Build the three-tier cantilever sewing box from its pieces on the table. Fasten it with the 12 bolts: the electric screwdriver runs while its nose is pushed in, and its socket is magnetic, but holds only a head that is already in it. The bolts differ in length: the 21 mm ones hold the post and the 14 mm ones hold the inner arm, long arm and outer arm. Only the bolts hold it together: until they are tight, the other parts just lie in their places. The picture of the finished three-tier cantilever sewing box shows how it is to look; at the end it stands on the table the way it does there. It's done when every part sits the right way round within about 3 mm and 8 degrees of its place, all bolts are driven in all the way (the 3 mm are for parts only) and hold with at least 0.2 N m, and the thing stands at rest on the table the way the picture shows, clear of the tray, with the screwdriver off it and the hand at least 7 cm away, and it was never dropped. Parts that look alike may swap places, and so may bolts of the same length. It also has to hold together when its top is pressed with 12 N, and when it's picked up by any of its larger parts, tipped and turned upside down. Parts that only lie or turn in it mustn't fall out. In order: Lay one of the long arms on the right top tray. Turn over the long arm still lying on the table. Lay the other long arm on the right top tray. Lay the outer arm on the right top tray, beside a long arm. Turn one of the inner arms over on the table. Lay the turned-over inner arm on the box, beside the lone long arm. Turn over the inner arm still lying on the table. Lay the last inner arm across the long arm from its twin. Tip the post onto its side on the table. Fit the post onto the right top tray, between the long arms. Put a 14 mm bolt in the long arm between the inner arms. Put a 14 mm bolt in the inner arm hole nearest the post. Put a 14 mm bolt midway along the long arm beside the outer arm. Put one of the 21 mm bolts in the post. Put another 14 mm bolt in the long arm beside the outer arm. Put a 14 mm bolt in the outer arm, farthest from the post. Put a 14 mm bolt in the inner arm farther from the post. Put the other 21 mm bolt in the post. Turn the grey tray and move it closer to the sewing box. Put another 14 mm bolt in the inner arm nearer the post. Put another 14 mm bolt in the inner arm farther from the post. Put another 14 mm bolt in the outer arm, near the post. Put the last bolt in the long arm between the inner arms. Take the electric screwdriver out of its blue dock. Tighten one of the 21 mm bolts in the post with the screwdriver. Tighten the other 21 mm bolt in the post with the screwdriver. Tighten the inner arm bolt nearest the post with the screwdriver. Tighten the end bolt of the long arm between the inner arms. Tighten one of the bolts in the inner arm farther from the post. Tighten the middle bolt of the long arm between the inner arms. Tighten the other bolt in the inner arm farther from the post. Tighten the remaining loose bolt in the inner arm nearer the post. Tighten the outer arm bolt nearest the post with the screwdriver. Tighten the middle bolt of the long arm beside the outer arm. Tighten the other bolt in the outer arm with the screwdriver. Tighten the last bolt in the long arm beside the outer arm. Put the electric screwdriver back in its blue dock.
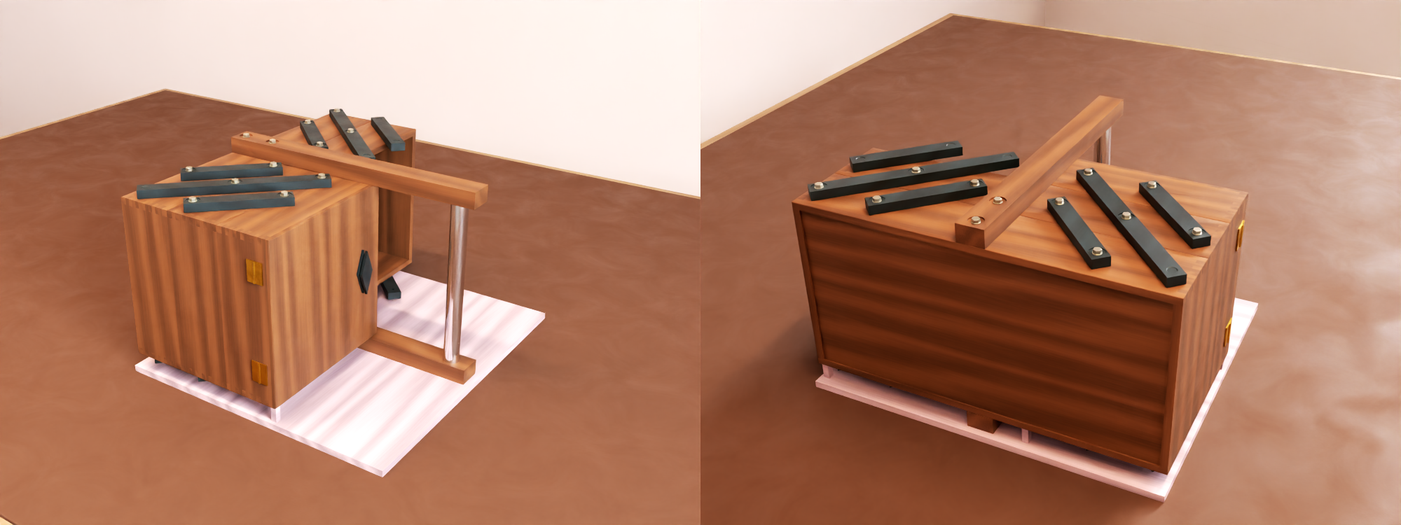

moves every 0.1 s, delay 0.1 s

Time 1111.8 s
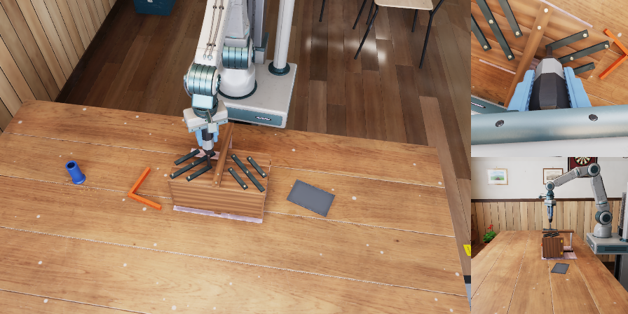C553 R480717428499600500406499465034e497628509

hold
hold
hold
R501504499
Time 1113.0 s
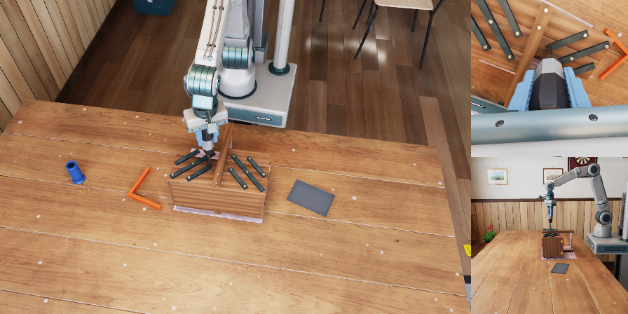C553 R480717428499600501406499465034e497628509

hold
hold
hold
hold
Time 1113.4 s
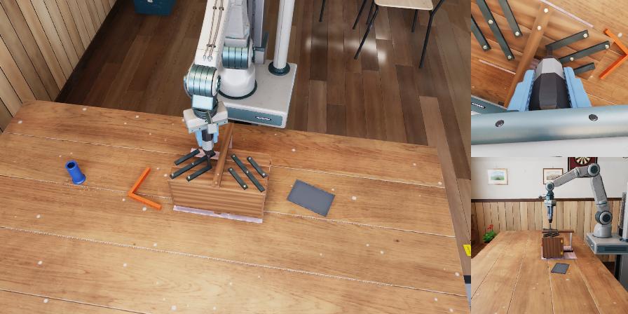C553 R480717428499600501406499465034e497628509

hold
hold
R501504499
hold
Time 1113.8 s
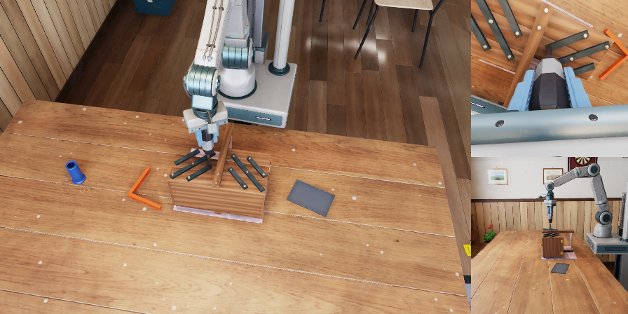C553 R480717428499600501407499464034e497628509

R501504499
R501505499
hold
hold
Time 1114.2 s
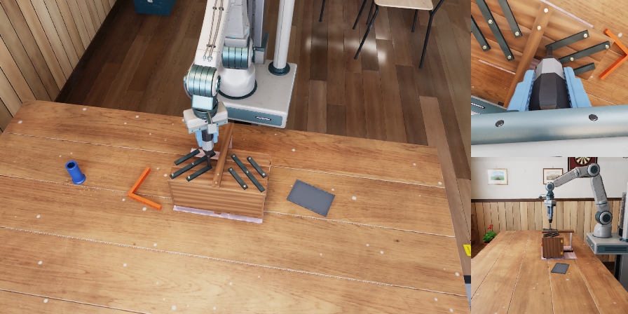C553 R480718428499600501406499465034e497628509

hold
hold
hold
R501503499
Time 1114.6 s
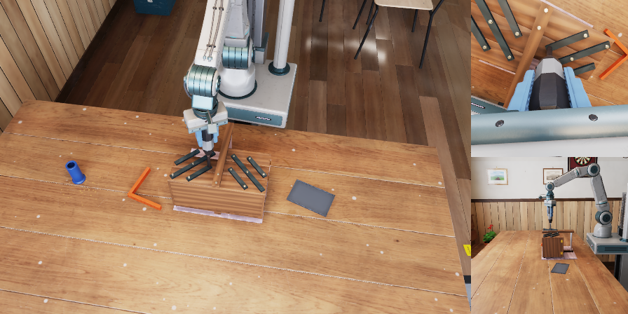C553 R480718428499600500406499465034e497628509

R501496499
R499489499
R492485499
R482483500
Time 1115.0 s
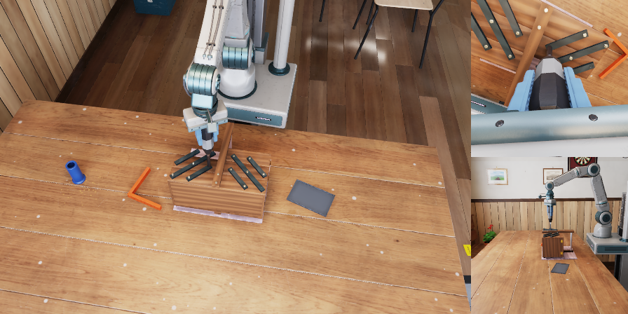C553 R480715428499600501406500465034e497628509

R475489502500500500500
R474497501
R479502500
R486503501
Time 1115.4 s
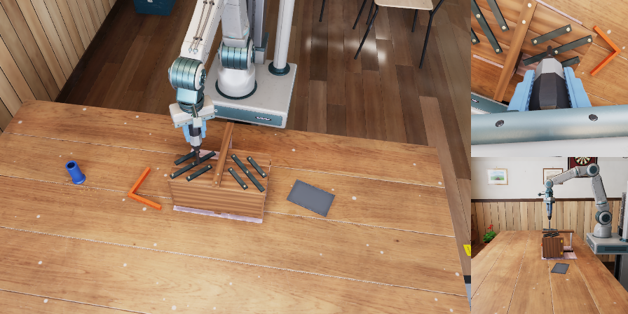C553 R471712428500600500406500465034e495628509

R493502501
R498500501
hold
hold
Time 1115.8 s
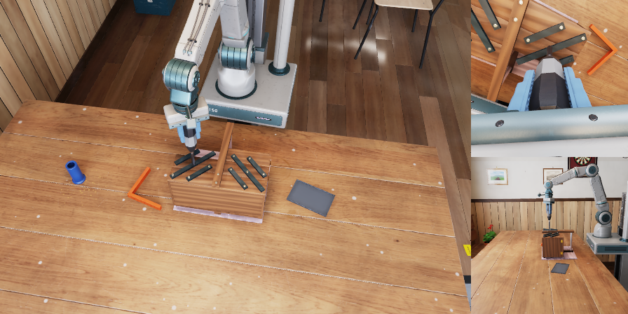C553 R468713428500600500406500465034e494628508

hold
hold
hold
hold
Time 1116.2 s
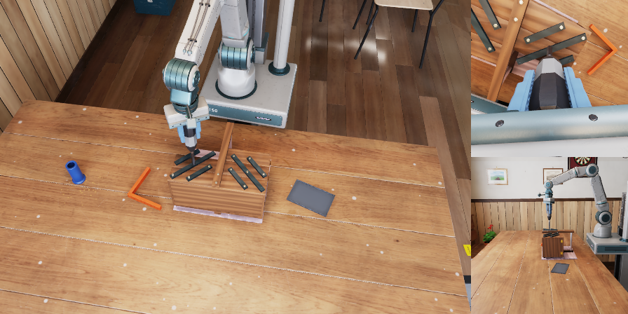C553 R468713428500600500406500465034e494628508

hold
hold
hold
hold
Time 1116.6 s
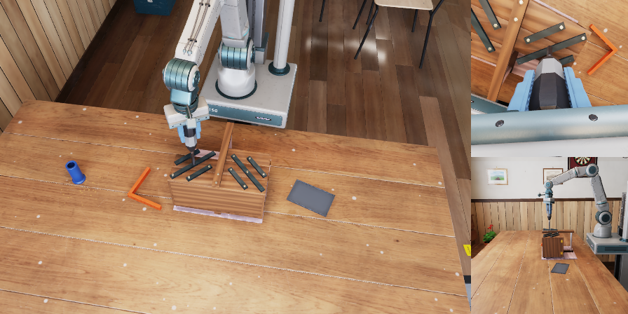C553 R468713428500600500406500465034e494628508

hold
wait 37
R500499501
R499500505
R498501508
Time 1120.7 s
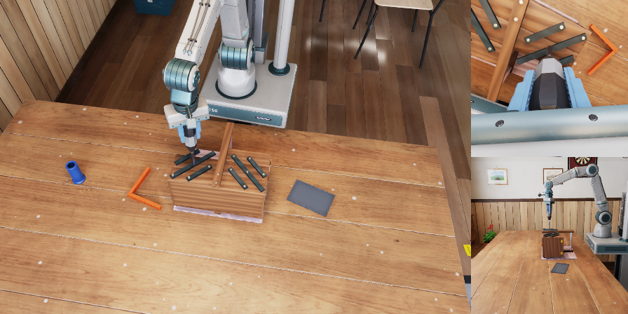C553 R468713429500600500406500465034e494628508

R498501507
R499502503
R500502501
hold
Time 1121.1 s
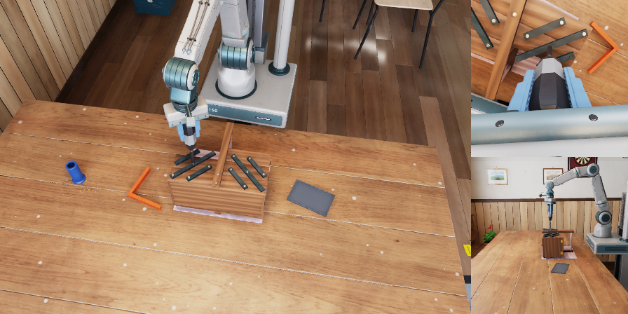C553 R467715431500600500406500465034e494628510

R500500500
hold
R500501500
R500501500
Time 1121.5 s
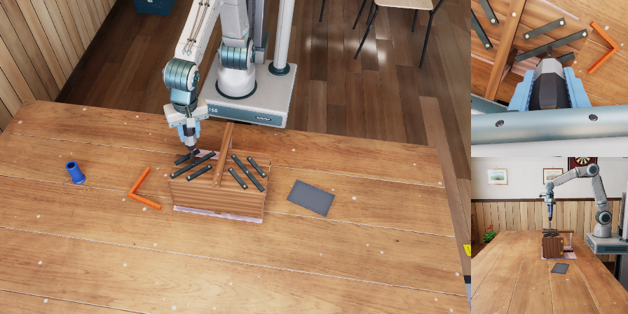C553 R467715431499600500406500465034e494628509

hold
hold
R500500500
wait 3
R500501500
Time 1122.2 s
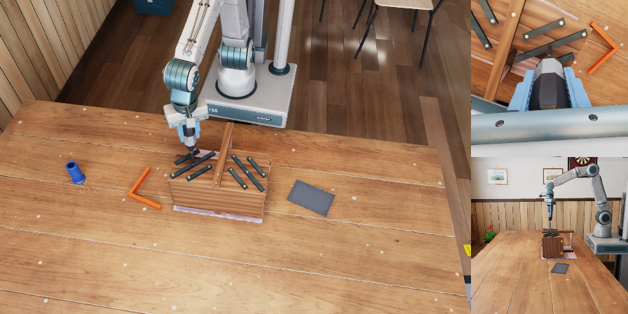C553 R467715431499600500406499465034e494628509

R500502500
hold
R500503500
hold
R501504500
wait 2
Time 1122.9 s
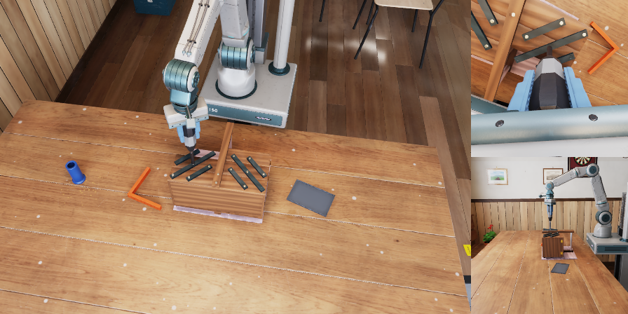C553 R467716431499600500406499465034e494628509

R500503500
hold
hold
R500503500
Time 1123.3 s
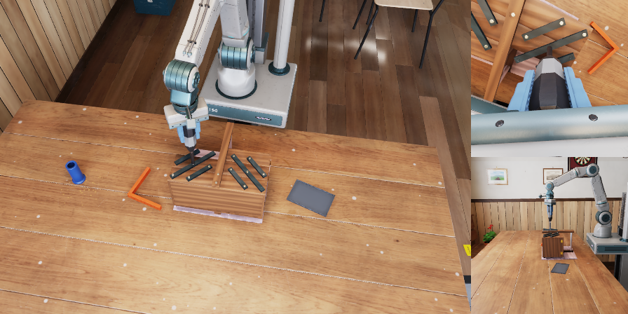C553 R467716431499600500406499465034e494628509

hold
hold
R500503500
hold
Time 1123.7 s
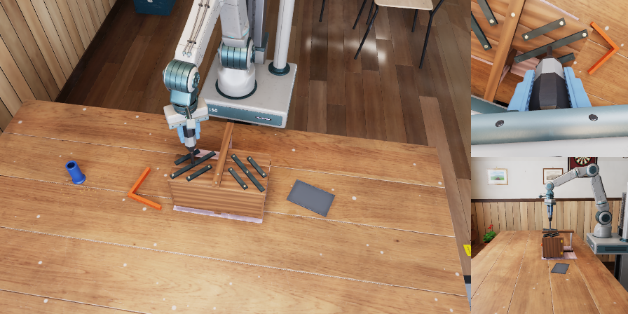C553 R467716431499600500406499465034e494628509

hold
R500503500
hold
hold
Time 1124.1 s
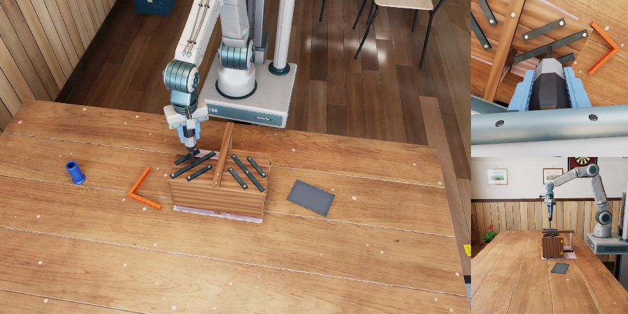C553 R467716431499600500406499465034e494628509

R500503500
hold
R500504500
hold
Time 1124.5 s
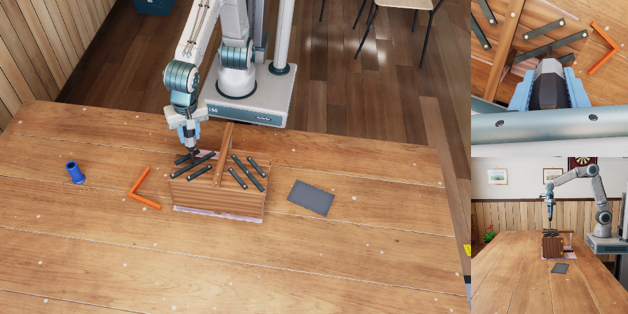C553 R467716431499600500406500465034e494628509

hold
hold
hold
hold
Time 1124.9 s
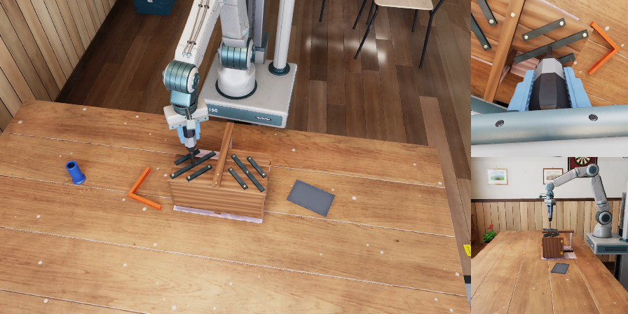C553 R467717431499600500406500465034e494628509

hold
hold
hold
hold
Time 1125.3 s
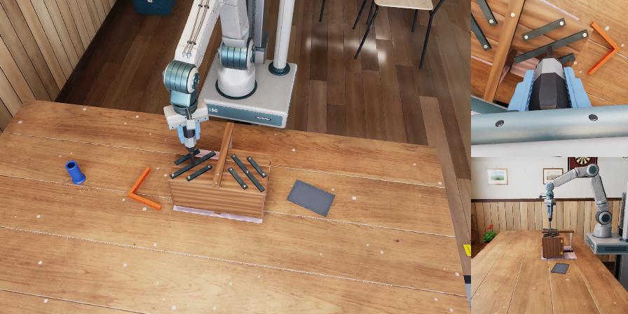C553 R467717431499600500406500465034e494628509

R500504500
hold
hold
hold
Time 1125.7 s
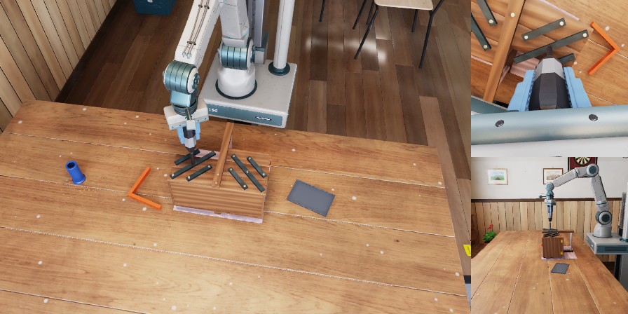C553 R467717431499600500406500465034e494628509

hold
hold
hold
hold
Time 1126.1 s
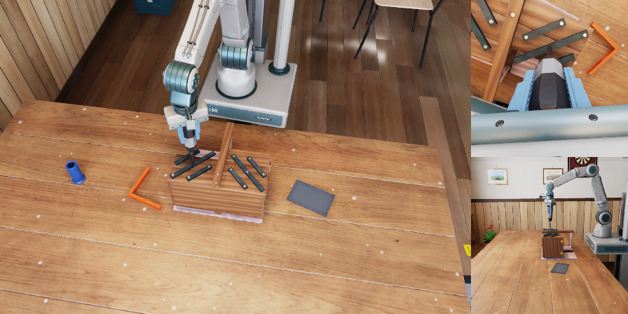C553 R467717431499600500406500465034e494628509

hold
hold
R500503500
hold
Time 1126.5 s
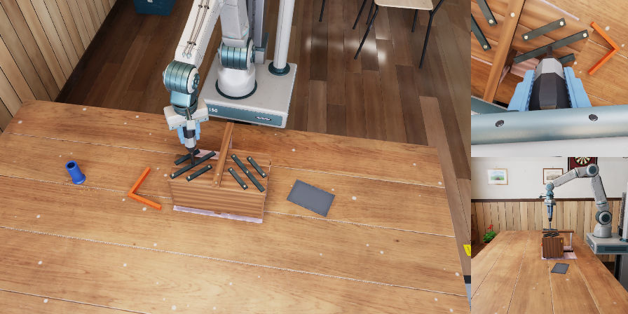C553 R467717431499600500406500465034e494628509

R500504500
hold
hold
hold
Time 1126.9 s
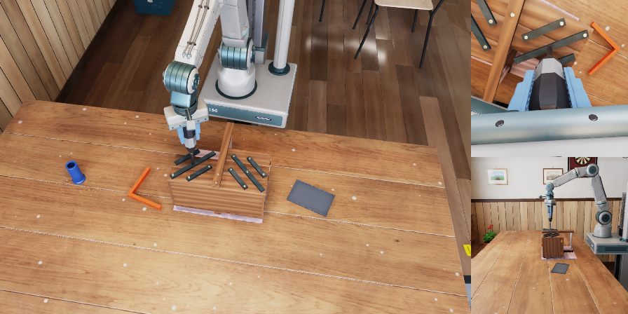C553 R467717431499600500406500465034e494628509

hold
hold
R501504500
hold
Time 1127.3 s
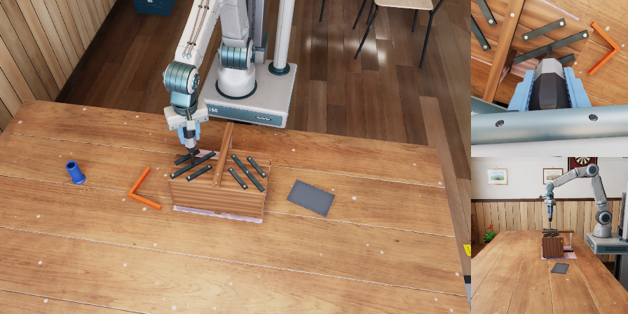C553 R467717431499600500406500465034e494628509

hold
R500504500
hold
hold
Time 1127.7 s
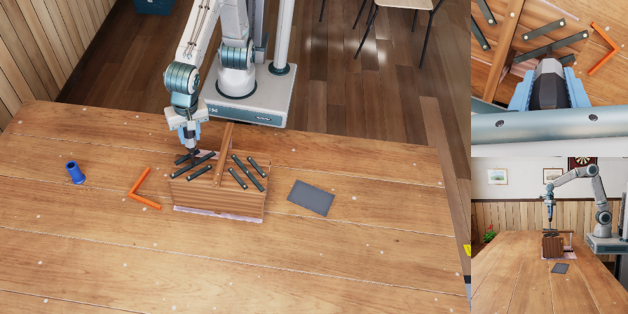C553 R467718431499600500406499465034e494628509

hold
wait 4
R501498500
R501490499
R500486495
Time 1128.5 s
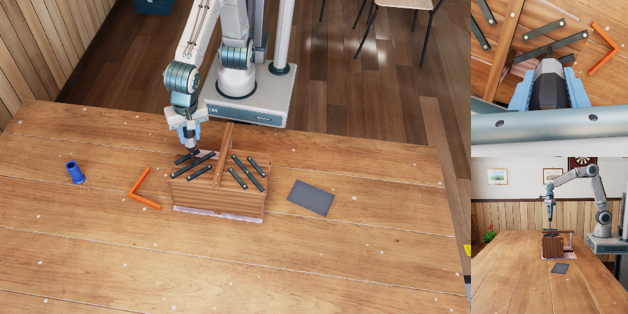C553 R467717431499600500406499465034e494628509

R498484490
R497488483
R496493477
R496498476e500507478
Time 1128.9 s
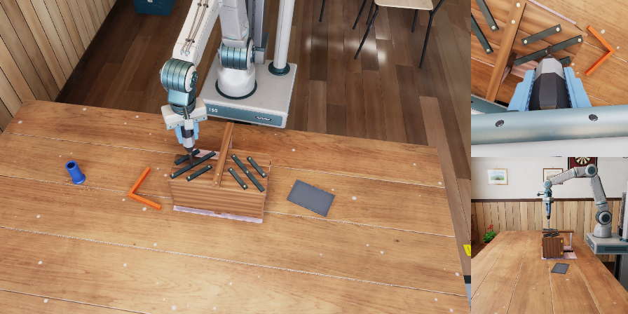C553 R466712426500600500406500465034e493629507

R495500480
R497502486
R498503491
R499502495
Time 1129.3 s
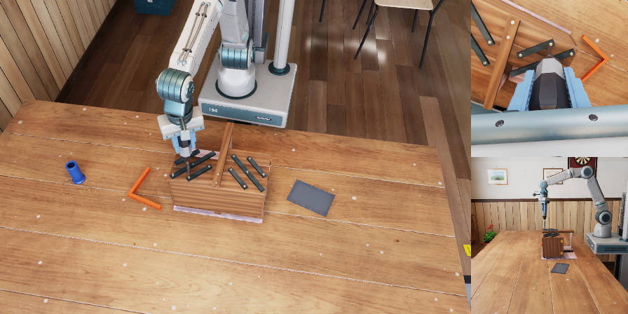C553 R465713418500600500406500465034e493632499

hold
hold
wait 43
R500500500
R500501501
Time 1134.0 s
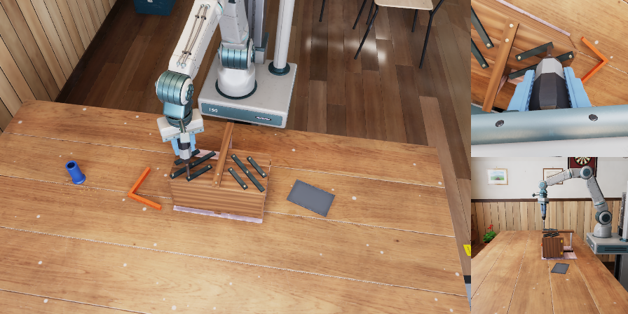C553 R465713417500600500406500465034e493632498

R500502501
R500502501
R500502501
hold
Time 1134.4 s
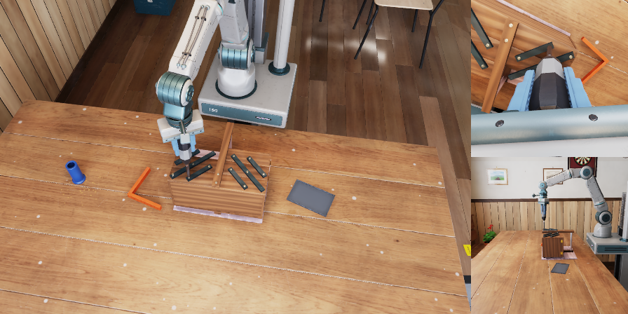C553 R465715417500600500406500465034e493632497

R500500500
hold
R501501500
R500502500
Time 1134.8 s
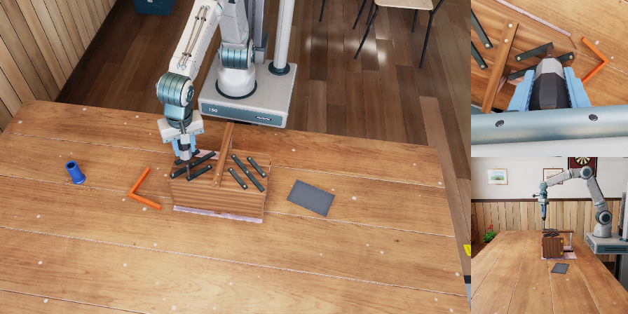C553 R465715417500600500406500465034e493632497

hold
R500503500
R500503500
R500504500
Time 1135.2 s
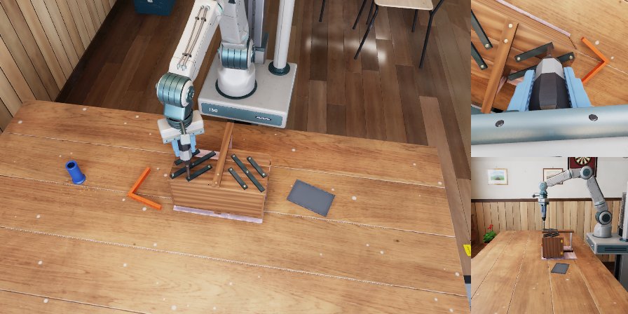C553 R465715417499600500406500465034e493632497

R500504500
R500503501
R501503501
hold
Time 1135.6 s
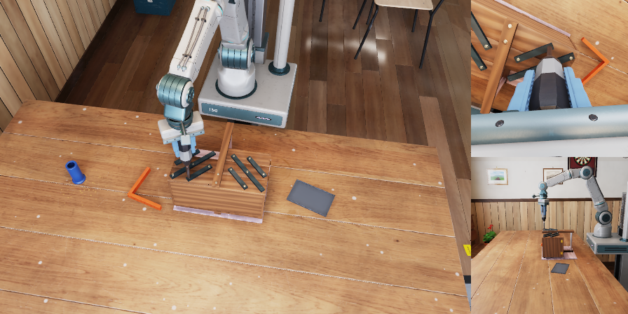C553 R465716417499600500406499465034e493633497

R500503500
R500503500
hold
hold
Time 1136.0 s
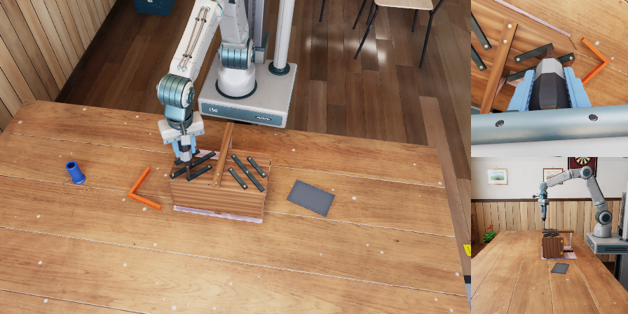C553 R465716417499600500406499465034e493632497

R500503500
hold
hold
R501503501
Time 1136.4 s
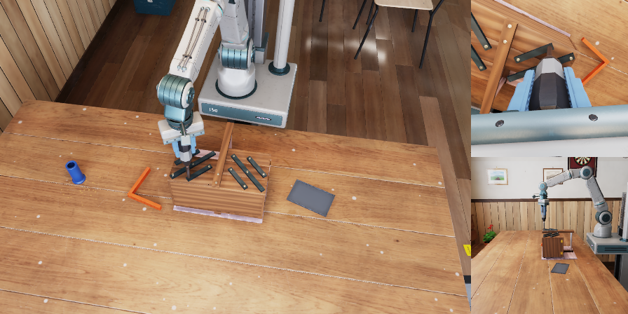C553 R465716417499600500406499465034e493633497

hold
R500503500
R500503500
hold
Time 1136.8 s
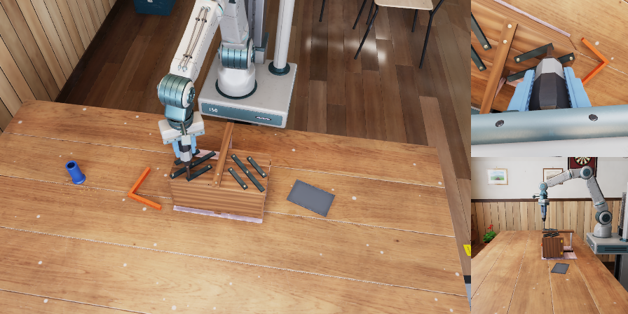C553 R465716417499600500406499465034e493632497

hold
hold
R500503500
hold
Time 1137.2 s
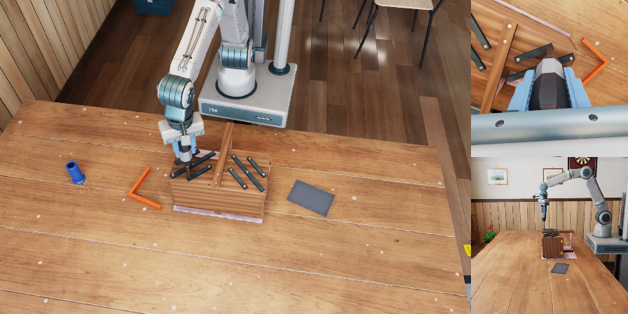C553 R465717417499600500406499465034e493633497

hold
R500503500
hold
hold
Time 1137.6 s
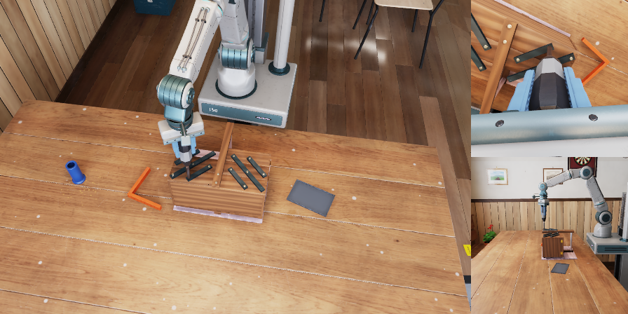C553 R465717417499600500406499465034e493633497

hold
hold
R500503500
hold
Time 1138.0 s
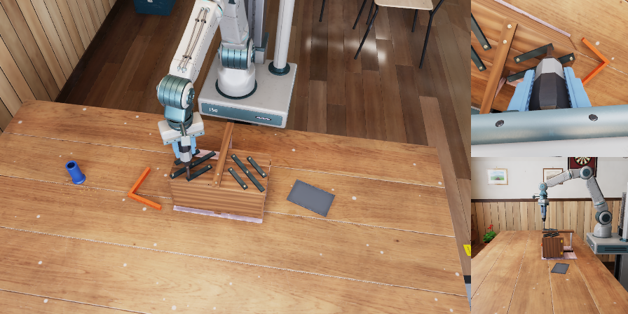C553 R465717417499600500406499465034e492633497

hold
R500503500
hold
R500503501
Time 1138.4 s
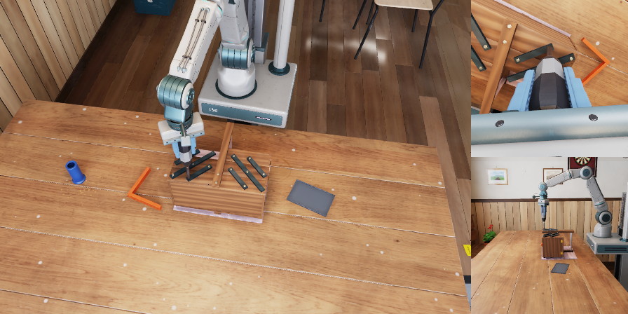C553 R465717417499600500406499465034e492633497

hold
R500503500
hold
R500504500
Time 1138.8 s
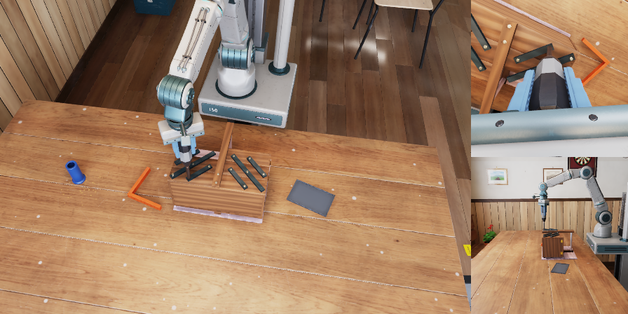C553 R465717417499600500406499465034e492633497

hold
hold
hold
hold
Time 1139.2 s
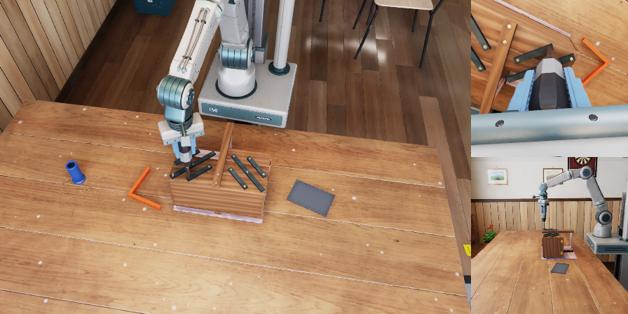C553 R465717417499600500406499465034e492633497

hold
hold
hold
hold
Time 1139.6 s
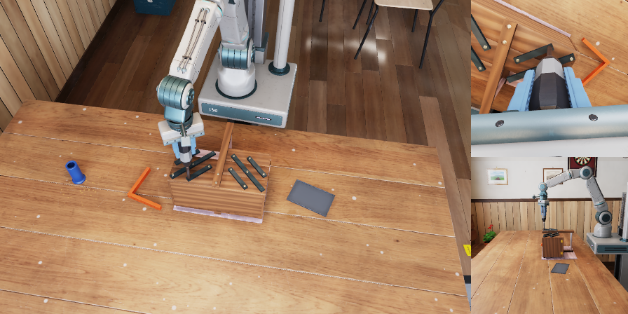C553 R465717417499600500407499464034e492633497

R500504501
hold
R500504500
R500504500
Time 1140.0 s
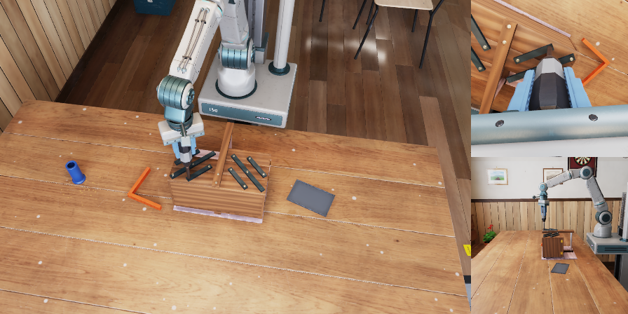C553 R465717417499600500406499465034e492633497

hold
hold
hold
hold
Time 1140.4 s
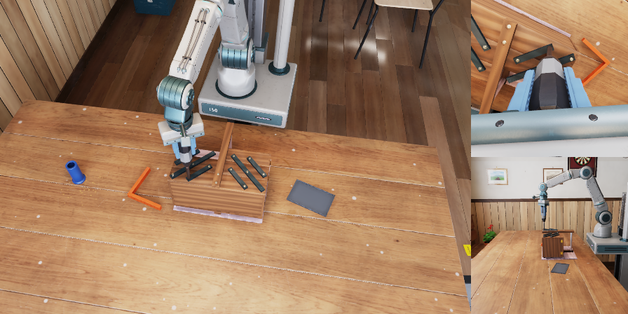C553 R465718417500600500406500465034e492633497

hold
R500502500
R501496500
R499489501
R491485502
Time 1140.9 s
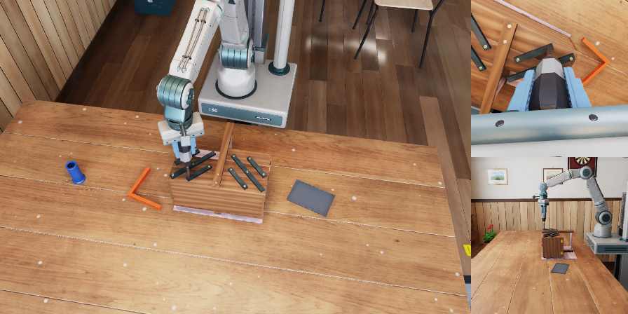C553 R465717417499600500406499465033e492633497

R482482504
R475489505
R473496505
R478502504
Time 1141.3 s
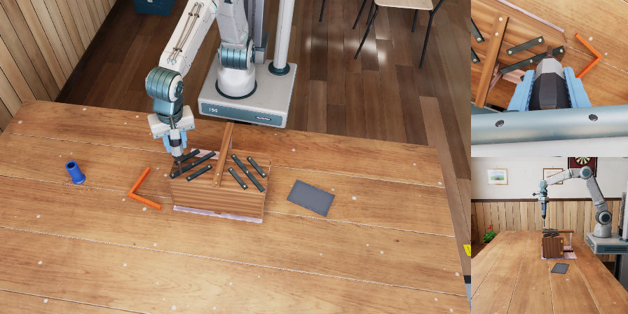C553 R458712419500600500406500465034e491632498

R484503503
R492502502
hold
hold
